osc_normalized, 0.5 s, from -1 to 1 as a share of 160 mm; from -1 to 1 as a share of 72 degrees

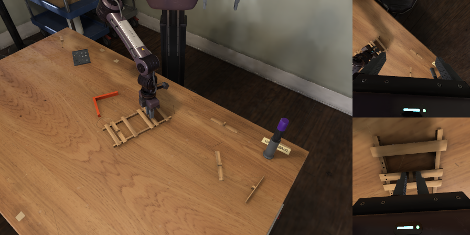R 564 -86 29, 2 -1 -100, 80 59 1, 20. L 395 204 487, 0 0 -100, 0 100 0, 110. Base. Camera 1413 61 964, -66 -2 -75, -3 100 1

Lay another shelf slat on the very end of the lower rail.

[-0.005, -0.002, 0.032, 0.000, 0.000, 0.000, 0.64, 0.000, 0.000, 0.000, 0.000, 0.000, 0.000, -1.00, 0.000, 0.000, 0.000]
